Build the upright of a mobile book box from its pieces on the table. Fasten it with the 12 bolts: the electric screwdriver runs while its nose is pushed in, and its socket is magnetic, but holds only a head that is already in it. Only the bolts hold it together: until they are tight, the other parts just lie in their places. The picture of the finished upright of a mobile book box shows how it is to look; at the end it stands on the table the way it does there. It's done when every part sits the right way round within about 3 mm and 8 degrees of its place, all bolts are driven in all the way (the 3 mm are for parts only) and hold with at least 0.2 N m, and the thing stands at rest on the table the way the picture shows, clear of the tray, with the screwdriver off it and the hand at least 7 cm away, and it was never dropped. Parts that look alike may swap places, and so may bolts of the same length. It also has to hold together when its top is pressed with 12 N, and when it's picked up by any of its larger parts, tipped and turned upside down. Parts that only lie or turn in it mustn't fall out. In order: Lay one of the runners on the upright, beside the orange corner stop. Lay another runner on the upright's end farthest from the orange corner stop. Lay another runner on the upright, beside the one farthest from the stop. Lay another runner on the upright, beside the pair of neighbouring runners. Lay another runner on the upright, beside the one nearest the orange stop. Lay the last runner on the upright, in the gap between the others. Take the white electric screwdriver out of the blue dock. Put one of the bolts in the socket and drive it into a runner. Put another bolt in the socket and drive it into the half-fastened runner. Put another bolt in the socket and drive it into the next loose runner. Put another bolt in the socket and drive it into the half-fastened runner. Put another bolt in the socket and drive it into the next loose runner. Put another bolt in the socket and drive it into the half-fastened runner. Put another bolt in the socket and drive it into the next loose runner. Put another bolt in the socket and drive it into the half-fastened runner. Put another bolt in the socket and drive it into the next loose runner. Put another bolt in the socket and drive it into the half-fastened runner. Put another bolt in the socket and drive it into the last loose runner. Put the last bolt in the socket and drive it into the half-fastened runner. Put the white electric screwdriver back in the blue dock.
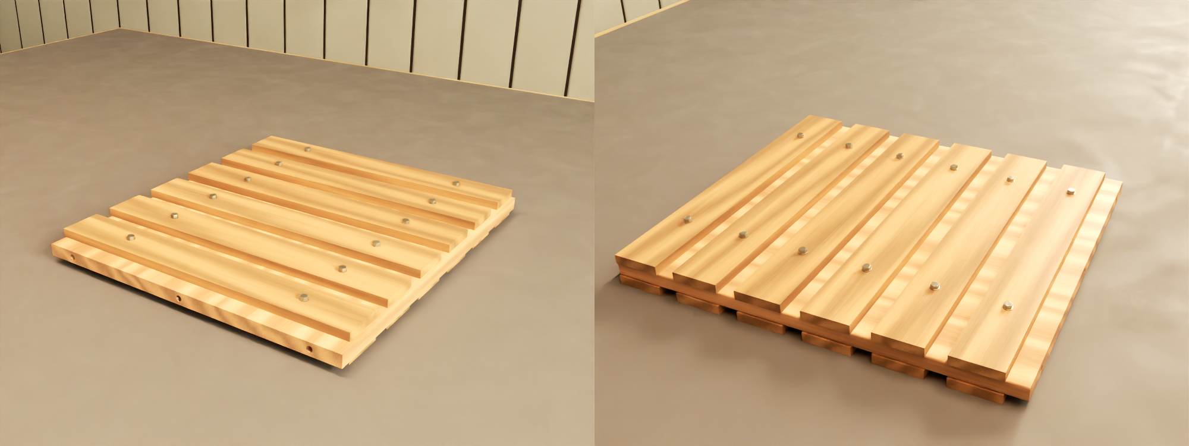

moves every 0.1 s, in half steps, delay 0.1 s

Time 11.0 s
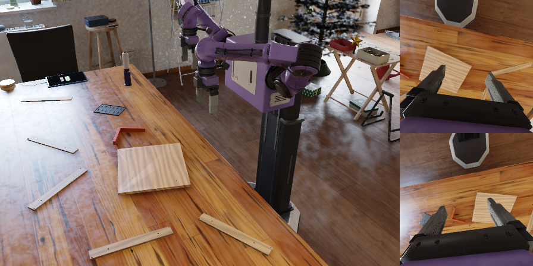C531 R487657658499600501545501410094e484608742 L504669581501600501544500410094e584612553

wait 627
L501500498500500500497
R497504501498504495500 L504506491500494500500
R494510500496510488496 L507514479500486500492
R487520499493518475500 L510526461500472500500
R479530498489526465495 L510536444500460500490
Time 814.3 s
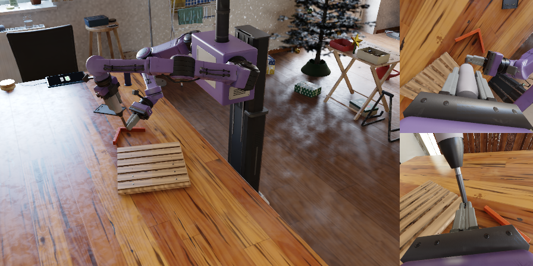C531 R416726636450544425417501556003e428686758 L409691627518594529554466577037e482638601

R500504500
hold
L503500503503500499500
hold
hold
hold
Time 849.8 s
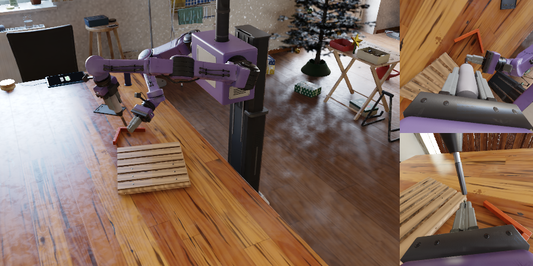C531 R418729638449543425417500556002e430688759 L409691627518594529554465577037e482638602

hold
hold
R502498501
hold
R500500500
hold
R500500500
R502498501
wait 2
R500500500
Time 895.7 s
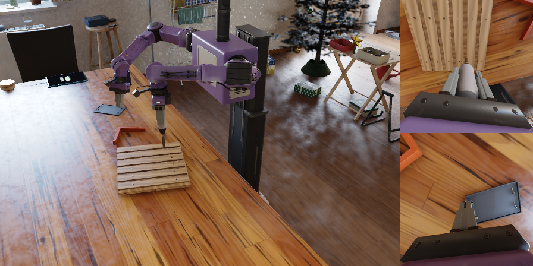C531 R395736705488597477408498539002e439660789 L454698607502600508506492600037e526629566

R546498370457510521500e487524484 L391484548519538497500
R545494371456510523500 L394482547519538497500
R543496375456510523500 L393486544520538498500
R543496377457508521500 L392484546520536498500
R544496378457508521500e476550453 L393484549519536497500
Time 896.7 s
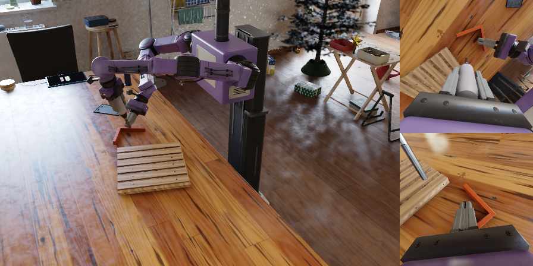C531 R414735651456557431415499553002e430680770 L411692626517594528552467579037e485636598

R531478420470508514500 L483494510
R520474441480504511500
R508472460
R501474477
R498484490497500501500
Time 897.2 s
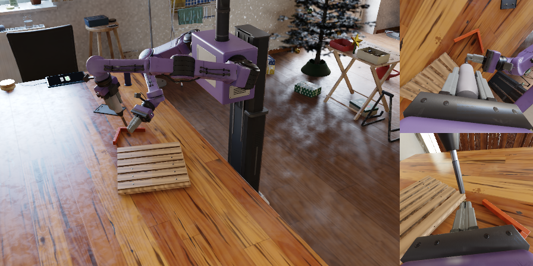C531 R418729638450543425417500556002e430688760 L409691627518594529554466577037e482637601

R499492497
hold
hold
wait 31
R498496499
R497492497
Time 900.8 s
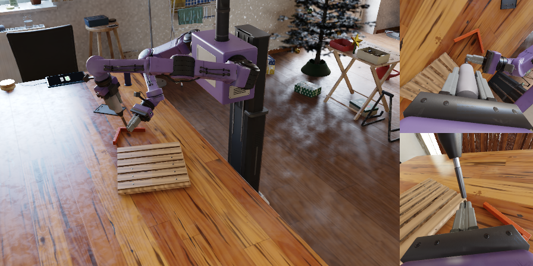C531 R417728638450543425417501556002e430688760 L409691627518594529554466577037e482637601

R495488496
R496486494
R498486495
R500486494
R499484493
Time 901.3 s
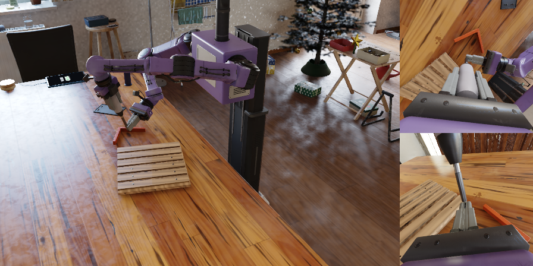C531 R416727637450543425417501556002e429687759 L409691627518594529554466577037e482637601

R499482493
R498482495
hold
R500486496
R500492496
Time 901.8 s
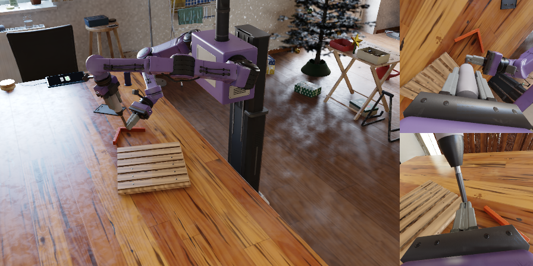C531 R416725636450543425417501556002e429686759 L409690627518594529554466577037e482637601

hold
R498494495
R497492497
R496492498 L502504505503500499500
R497494501
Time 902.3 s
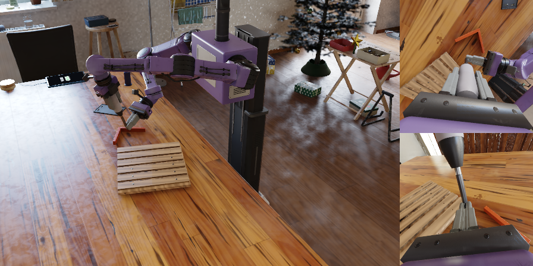C531 R416725636450544425417501556003e428686758 L409690627517594528554467577037e482637601

R499500502
R501504503
R501504503
R499502502
hold
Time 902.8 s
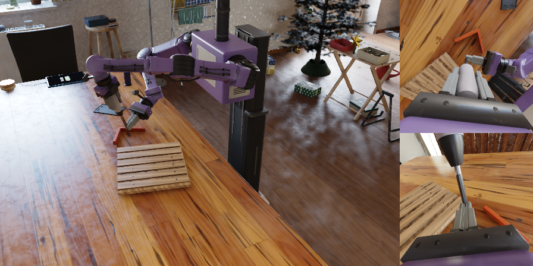C531 R416726637450543425417501556001e429686759 L409691627518594529554466577037e482637601

hold
hold
hold
hold
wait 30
R501500498499500502514
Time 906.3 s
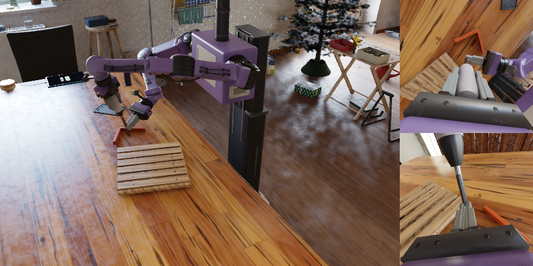C531 R416726637450543425417501556001e429686759 L409691627517594529554466577037e482637601

R501500498499500502508
hold
hold
hold
R501500503
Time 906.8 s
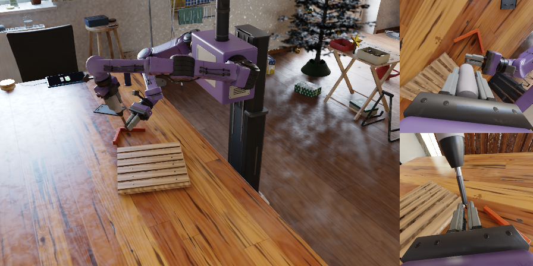C531 R416726636450542425417500556011e429687759 L409691627518594529554466577037e482638601

R504500506 L501494498
R508496516501502498500 L499486491500498500500
R512492529499504493500 L502480479496494500500
R502490546497512481500 L512482462490482502500
R488494560494522467500 L526492442483468504500
R473502571491532453500 L540506419478454506500
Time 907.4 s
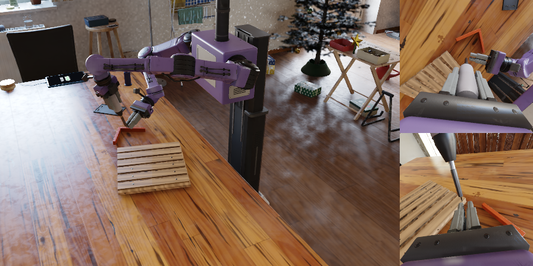C531 R417725642449545426420506559009e430685765 L410689623515595527549469581037e486635596

R461510573491538444500 L548518405474446506500
R451514575490542440500e518482555 L550524400474442506500
R448512572490542440500 L548524405474440506500
R448510572490544440500 L547520413474444504500
R451510571490546442500 L547518424477452503500
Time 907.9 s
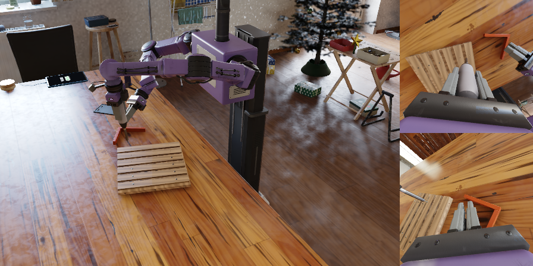C531 R408727658452561437450540577009e434680777 L420694603502599512512488599037e501630580

R453512571491548444500 L538522444481464503500
R453514576493550445500 L529526462488476504500
R453514578494552448500 L517528479493486501500
R454512580496556448500 L509524489
R453510576497558451500 L506514496
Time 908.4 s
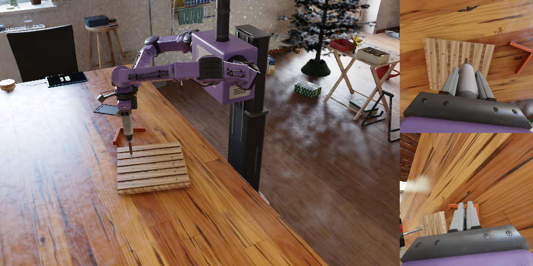C531 R397729674460576449502556583009e437675784 L427700592498600500490500599037e508630575

R454510574498558452500
R455508572500560454500
R454508574501562457500
R451508577504564460500
R448508578505564461500e499500497
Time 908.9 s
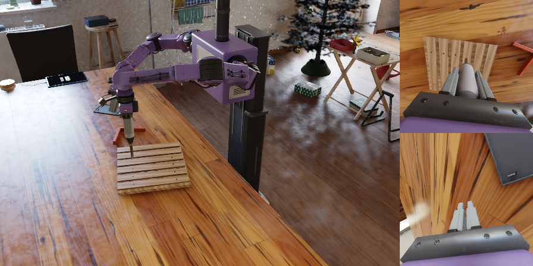C531 R387732690469588464556547568009e438672786 L427701592498600500490500599037e508630574

R448506578506564464500
R451506577508566466500
R453506578509568469500 L500498500
R458506576512570472500
R459508578513570473500
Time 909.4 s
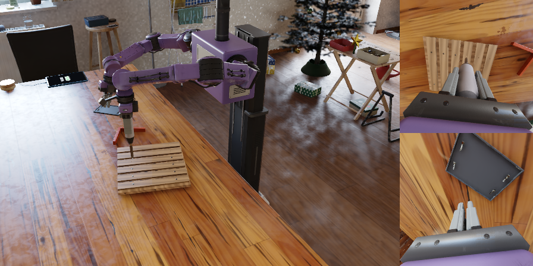C531 R375733708481596482592524531009e436672784 L427701592498600500490500599037e508630574

R458506576515568474500
R459506572514566476500
R464510561514560478500
R470522546510548482500
R480534533507534488500
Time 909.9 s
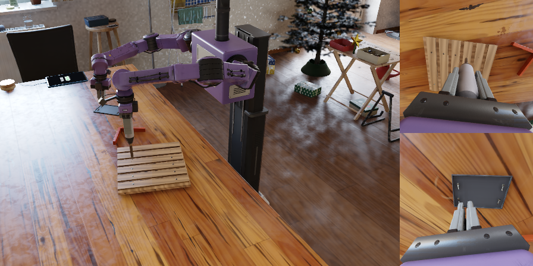C531 R366736724496600499598504481009e432672778 L427701592498600500490500599037e508630574

R489540517505518493500
R496536509503508499500
R499522502
hold
hold
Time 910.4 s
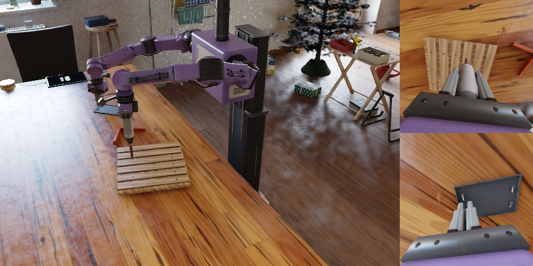C531 R364742726499600501596501472009e431674776 L427701592498600500490500599037e508630574

R500500500500500500500
hold
hold
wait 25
L498500504
L496504505
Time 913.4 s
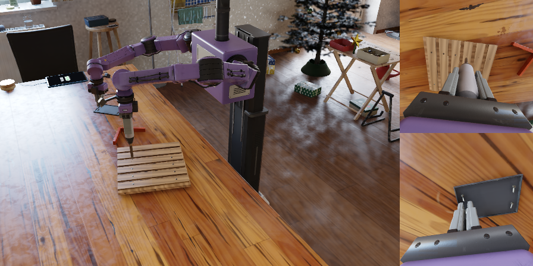C531 R364743726499600501596501472009e431674775 L427701592498600500490500599037e507630574

L493508506
L493510506
L496510505
L500510504
L501508503
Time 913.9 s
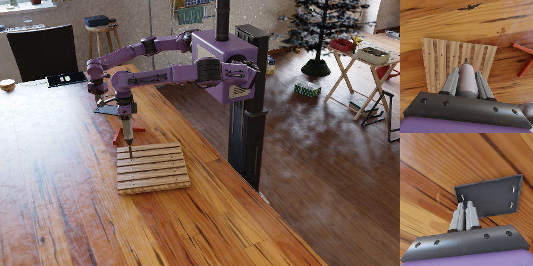C531 R364743726499600501596501472009e431674775 L426704593499600500490500599037e506631575

hold
L501500503
hold
L501500503
hold
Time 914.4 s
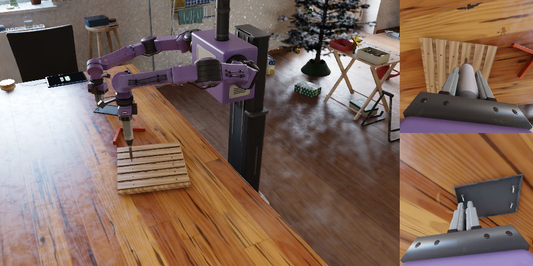C531 R364743726499600501596501472009e431674775 L426705594498600500490500599037e506632575

L500502500
hold
hold
L500504500
L500498500
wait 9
